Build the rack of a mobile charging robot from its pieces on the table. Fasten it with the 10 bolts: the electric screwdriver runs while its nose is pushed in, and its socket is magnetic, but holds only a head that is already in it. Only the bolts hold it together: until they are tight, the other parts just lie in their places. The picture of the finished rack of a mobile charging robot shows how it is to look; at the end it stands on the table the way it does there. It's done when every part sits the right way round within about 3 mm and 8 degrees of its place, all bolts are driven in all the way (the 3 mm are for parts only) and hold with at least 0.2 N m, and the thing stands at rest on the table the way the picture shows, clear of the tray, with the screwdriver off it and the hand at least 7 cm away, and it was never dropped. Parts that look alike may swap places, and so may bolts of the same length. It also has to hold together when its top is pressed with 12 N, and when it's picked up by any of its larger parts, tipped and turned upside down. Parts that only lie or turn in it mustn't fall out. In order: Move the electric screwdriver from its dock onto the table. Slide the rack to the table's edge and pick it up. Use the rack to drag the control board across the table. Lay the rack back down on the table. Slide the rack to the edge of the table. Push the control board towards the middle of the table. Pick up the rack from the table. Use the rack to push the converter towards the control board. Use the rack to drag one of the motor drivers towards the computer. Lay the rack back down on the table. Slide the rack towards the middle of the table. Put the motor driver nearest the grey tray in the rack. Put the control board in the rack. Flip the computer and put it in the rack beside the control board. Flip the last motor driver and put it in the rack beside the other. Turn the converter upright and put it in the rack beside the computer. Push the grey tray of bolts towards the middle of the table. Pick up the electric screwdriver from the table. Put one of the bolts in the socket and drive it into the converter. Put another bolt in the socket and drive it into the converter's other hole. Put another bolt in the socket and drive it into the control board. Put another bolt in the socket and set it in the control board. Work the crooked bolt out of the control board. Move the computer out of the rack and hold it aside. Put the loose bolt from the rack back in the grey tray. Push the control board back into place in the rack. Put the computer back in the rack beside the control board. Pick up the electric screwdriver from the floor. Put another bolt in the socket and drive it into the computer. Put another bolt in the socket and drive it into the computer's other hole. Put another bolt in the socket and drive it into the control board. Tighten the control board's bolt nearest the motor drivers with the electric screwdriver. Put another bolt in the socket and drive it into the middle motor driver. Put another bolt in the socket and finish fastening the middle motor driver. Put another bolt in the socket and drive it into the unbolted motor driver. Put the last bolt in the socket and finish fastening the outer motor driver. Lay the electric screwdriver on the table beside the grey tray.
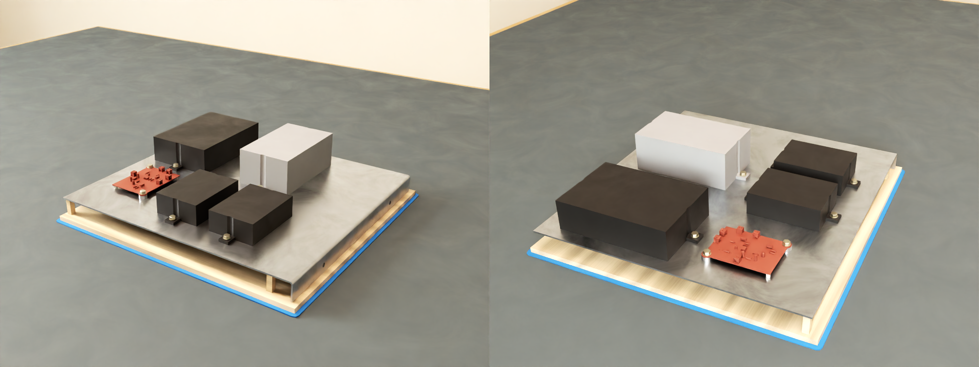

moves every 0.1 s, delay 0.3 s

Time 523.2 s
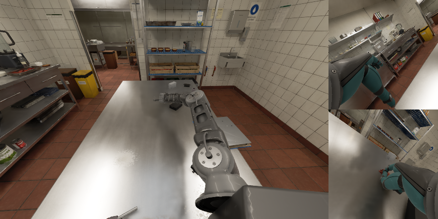C537 R502649477506595530518470594000t533578594i529611621m505540564r490537559e543576369 L393606178454587521577550461096t515512623i522394624m504394625r488393622e493583089 E415537

R496500495
R495501494
R492501490i500498501
R490501486500500500500
